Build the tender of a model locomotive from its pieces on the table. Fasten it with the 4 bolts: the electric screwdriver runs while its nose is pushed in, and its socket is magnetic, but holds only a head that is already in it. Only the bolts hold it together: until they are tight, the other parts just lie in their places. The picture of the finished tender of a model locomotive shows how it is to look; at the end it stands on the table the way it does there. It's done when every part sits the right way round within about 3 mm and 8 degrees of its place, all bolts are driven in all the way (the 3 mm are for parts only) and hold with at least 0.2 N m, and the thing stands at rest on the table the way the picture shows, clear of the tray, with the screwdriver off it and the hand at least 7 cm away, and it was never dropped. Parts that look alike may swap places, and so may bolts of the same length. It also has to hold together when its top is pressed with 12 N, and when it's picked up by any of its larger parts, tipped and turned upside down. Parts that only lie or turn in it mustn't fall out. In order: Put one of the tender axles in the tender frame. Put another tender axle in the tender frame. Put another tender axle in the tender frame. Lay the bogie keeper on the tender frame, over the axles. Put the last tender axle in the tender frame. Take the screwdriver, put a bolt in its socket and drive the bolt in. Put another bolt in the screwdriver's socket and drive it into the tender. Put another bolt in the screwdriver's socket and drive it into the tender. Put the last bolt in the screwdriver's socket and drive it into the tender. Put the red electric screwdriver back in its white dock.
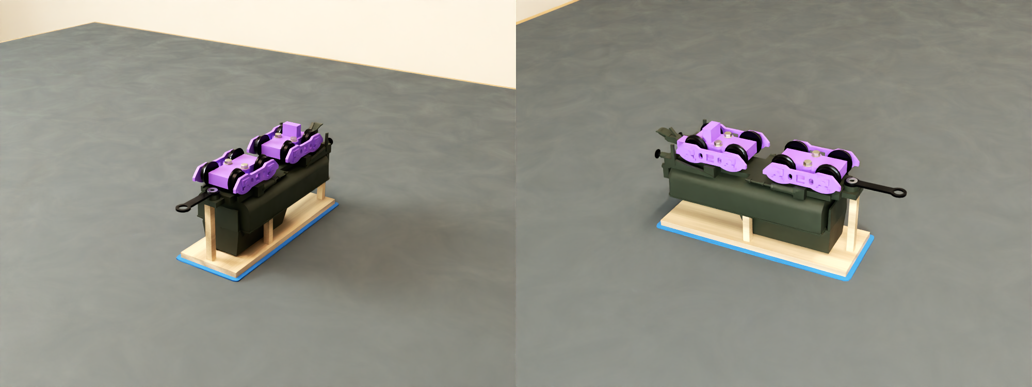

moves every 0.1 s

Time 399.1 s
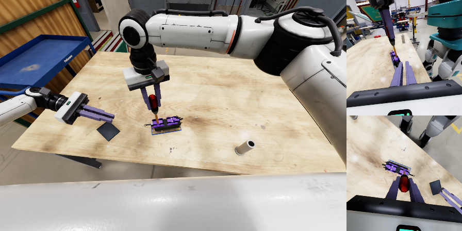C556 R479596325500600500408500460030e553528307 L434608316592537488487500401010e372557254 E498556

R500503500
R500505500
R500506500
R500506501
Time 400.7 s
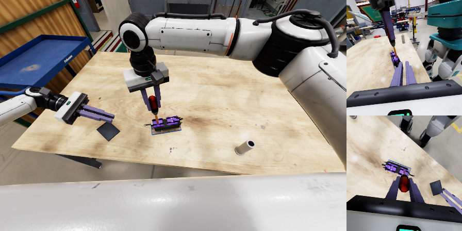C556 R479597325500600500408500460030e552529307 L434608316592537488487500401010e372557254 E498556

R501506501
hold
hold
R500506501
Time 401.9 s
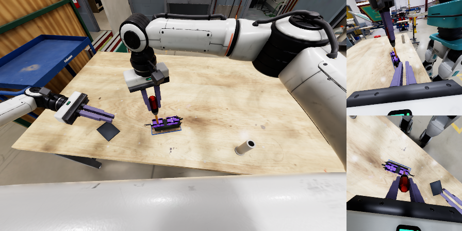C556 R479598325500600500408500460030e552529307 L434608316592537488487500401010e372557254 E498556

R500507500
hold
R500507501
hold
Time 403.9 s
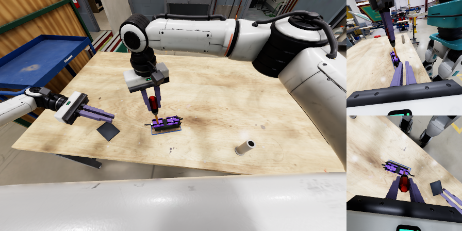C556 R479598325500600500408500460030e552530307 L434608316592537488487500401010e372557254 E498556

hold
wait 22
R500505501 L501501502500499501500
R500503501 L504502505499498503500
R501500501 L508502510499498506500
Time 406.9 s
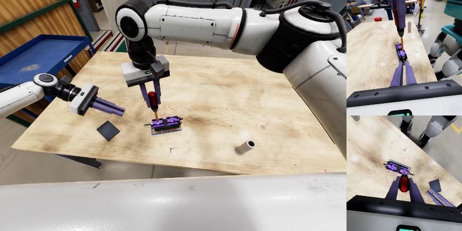C556 R480590324500600500409500459030e553527307 L444611327581558495498495400010e373554258 E498556

R516473495500495500500e516484498 L522507524498493516500
R528477493500492500500 L522507524498493517500
R541482490499489500500 L523506524498493517500
R548486488499487500500 L522506524498493517500
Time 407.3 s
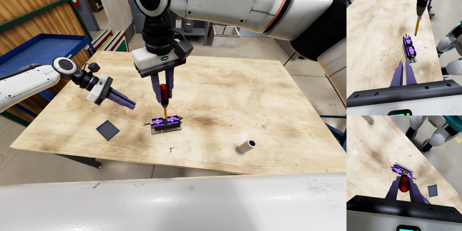C556 R494580321499600500415500447030e565520306 L454612338564577500510492401010e379551268 E498556

R548489487500487500500e548496493 L521507523498493517500e523487531
R547490486500486499500 L520506524498493516500
R548489485499486499500 L519505523498493516500
R549490485499486499500 L520505522498493517500
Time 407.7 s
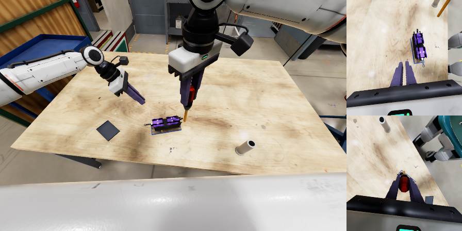C556 R515576315500600501428500431030e586520302 L462616348543590502522492403010e390547282 E498556

R549489485499486499500 L521504523498493517500
R549491486499486499500e543501477 L521504523499493517500
R548496487499486500500 L520504523499493517500
R548502486500486500500 L520504522498493516500
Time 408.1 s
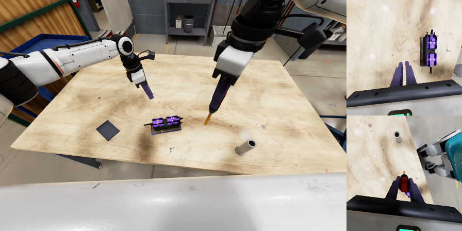C556 R536573309499600500444500417030e605521292 L471617358519598502533495406010e410542296 E498556

R549508486500486499500 L519503522498493516500
R549510486499486499500 L516503519499494514500
R548511486499486499500 L512502514500496510500
R548510486500486499500e534510455 L506501508500498506500
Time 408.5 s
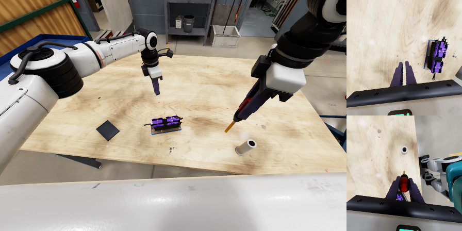C556 R557578303500600500463500407030e623528277 L477618366501600500541499409010e435541302 E498556

R548511486500486499500 L502501503500499503500
R547511486500487500500
R546511487500487500500
R541509489500488499500
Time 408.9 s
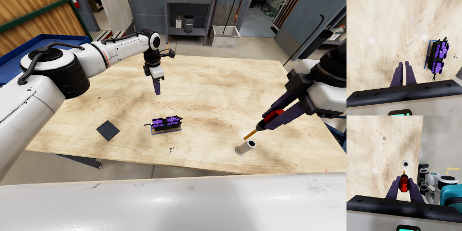C556 R576583298499600500480500402030e635532254 L477618366500600500542500409010e440541302 E498556

R529507492499491499500
R517504495500494499500
R508501498
hold
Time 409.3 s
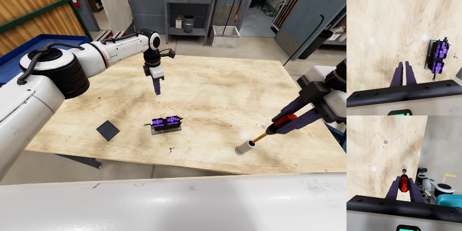C556 R585585296500600500489500401030e637533244 L477618366500600500542500409010e439541302 E498556

hold
R499499500
hold
hold
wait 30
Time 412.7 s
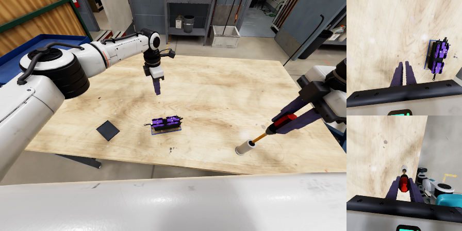C556 R585585296500600500489500401030e637533245 L477618366500600500542500409010e439541302 E498556

R500501500
R500503499
R500508499
R500513499
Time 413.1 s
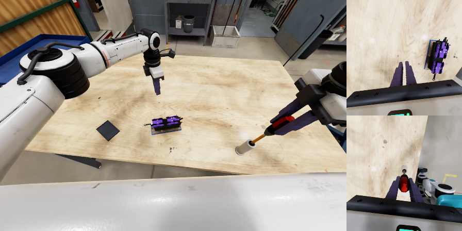C556 R585588296500600500489500401030e637534244 L477618366500600500542500409010e439541302 E498556

R500520499
R500525500
R500528500
R500528500
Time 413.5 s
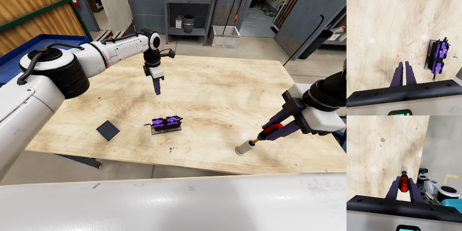C556 R585599296500600500489500401030e638535243 L477618366500600500542500409010e439541302 E498556

R500526500
R500524500
R500520500500500500500
R499515500
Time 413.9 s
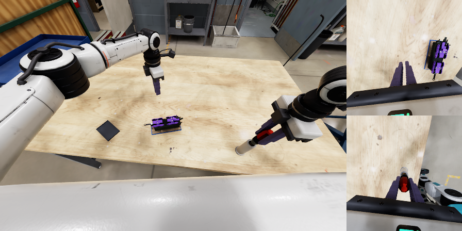C556 R585610296500600500489500401030e638536243 L477618366500600500542500409010e439541302 E498556

R499510500
R500508500
R500506500
R500504500
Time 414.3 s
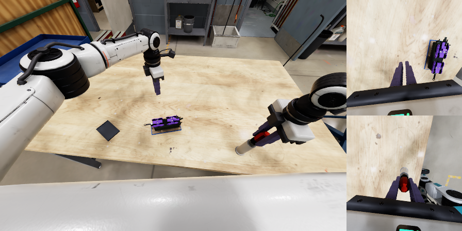C556 R585613296500600500489500401030e637537243 L477618366500600500542500409010e439541302 E498556

R500502500
hold
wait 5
R499500500500500501522
hold
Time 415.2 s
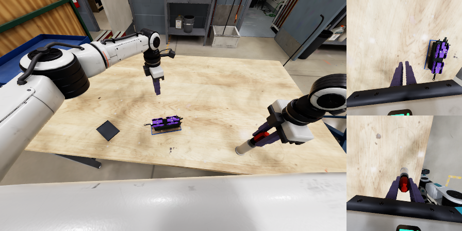C556 R585614296500600500489500401030e637537243 L477618366500600500542500409010e439541302 E498556

hold
hold
hold
R501496499
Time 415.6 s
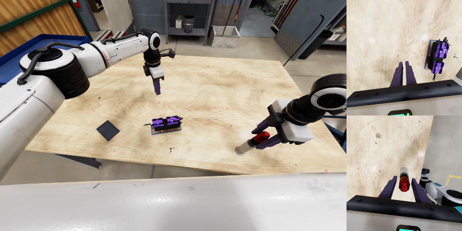C556 R584614296500600500489500401052e638537243 L477618366500600500542500409010e439541302 E498556

R501490499
R500479500
R500467500
R501460500
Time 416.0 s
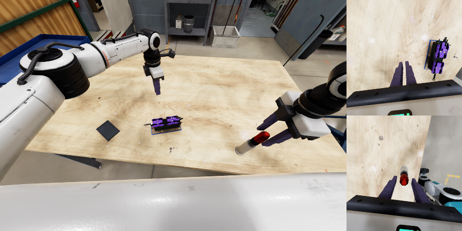C556 R585605296499600500489500401052e638536242 L477618366500600500542500409010e439541302 E498556

R501459500
R500465500
R500476500
R500487500
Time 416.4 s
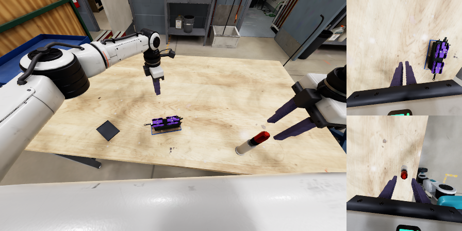C556 R585589295499600500489500401052e638534243 L477618366500600500542500409010e439541302 E498556

hold
R500499500
hold
hold
